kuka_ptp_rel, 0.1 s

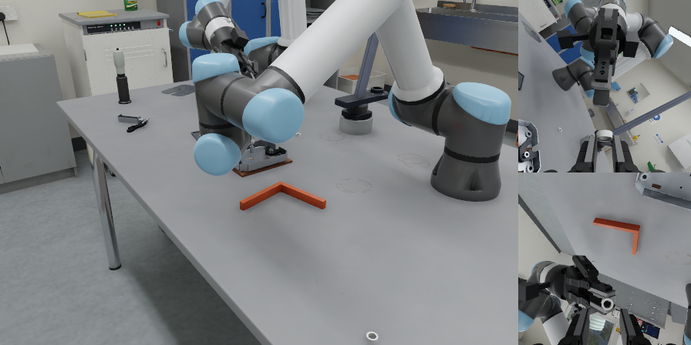R joints 19 11 130 184 39 116, 432 48 236, 16 87 -46, -93 -3 -37, 31. L joints -1 35 88 30 49 -123, 450 133 205, -74 -67 5, -32 41 86, 15. Camera 982 944 498, -50 -75 -44, -83 55 -1

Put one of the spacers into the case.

R: GRIP(30.6)
L: PTP_REL {A1 0.44, A2 0.48, A3 -0.41, A4 -1.27, A5 -0.92, A6 -1.73}
L: GRIP(6.9)
